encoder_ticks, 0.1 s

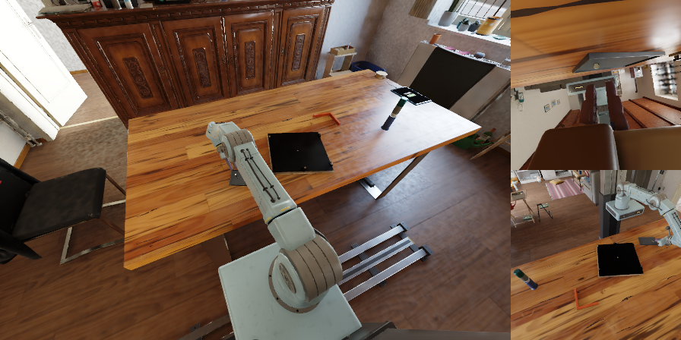R joints -4 79 3 44 -62 144 -59, 602 32 47, -80 -12 -59, 14 -99 0, 14. Torso joints 514. Base. Camera 11 155 737, 59 -25 -77, -39 -92 0
2008,2948,2078,2549,1343,3682,1378,14,514,0,0,2048

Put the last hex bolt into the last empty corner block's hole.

2001,2975,2063,2492,1303,3746,1319,14,514,0,0,2048
